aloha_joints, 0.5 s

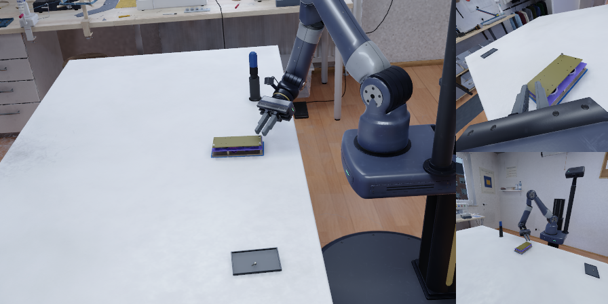R joints 50 52 107 68 73 -157, 411 -112 60, 54 74 -41, 81 -59 -2, 15. Torso joints 430. Base. Camera 447 1427 900, 4 -86 -51, -100 0 -8
[0.878, 0.901, 1.869, 1.187, 1.270, -2.748, 0.14, 0.430, 0.000, 0.000, 0.000]

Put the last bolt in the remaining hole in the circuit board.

[0.553, 0.778, 1.868, 0.991, 1.206, -2.734, 0.11, 0.430, 0.000, 0.000, 0.000]
